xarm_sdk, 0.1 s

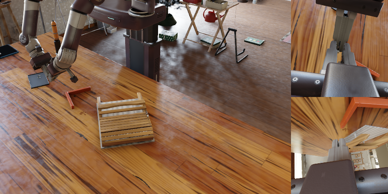R 482 -17 119, 1 70 -71, -100 1 0, 2. L 482 3 145, 0 -70 -71, -100 0 0, 14. Base. Camera 1026 1089 825, -60 -55 -58, -67 74 0
right.set_servo_cartesian([482.4, -16.8, 119.5, -179.6, 44.5, -90.3])
right.set_gripper_position(15)
left.set_servo_cartesian([481.7, 3.4, 144.7, 180.0, -44.4, -89.9])
left.set_gripper_position(126)
base.move(0.0, 0.0, 0.0)

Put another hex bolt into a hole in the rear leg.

right.set_servo_cartesian([482.3, -16.6, 119.5, -179.6, 44.5, -90.3])
right.set_gripper_position(1)
left.set_servo_cartesian([482.0, 1.2, 142.8, 180.1, -44.4, -89.9])
base.move(0.0, -0.2, 0.0)
